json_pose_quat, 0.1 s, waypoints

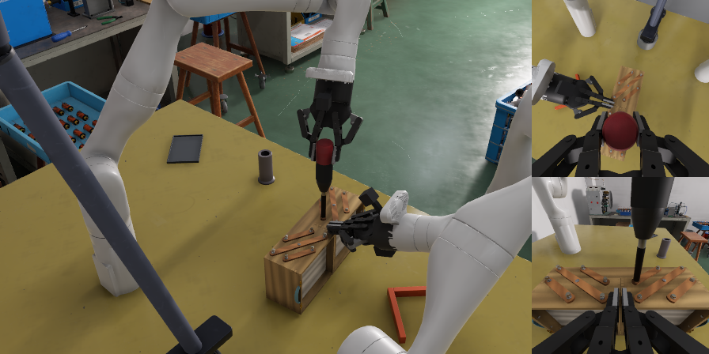R 388 -31 144, -13 92 -37, 99 14 0, 3. L 410 27 306, -45 -20 -87, -41 91 0, 35. Camera -348 -544 945, 57 56 -60, 68 -73 -4
{"right": {"position": [0.388, -0.031, 0.144], "rotation": [0.425, -0.541, -0.624, -0.370], "gripper": 0.003}, "left": {"position": [0.410, 0.027, 0.306], "rotation": [0.251, 0.201, -0.945, 0.053], "gripper": 0.035}}

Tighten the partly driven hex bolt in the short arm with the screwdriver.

{"right": {"position": [0.388, -0.032, 0.139], "rotation": [0.420, -0.542, -0.630, -0.365], "gripper": 0.007}, "left": {"position": [0.410, 0.027, 0.305], "rotation": [0.250, 0.203, -0.945, 0.055], "gripper": 0.021}}
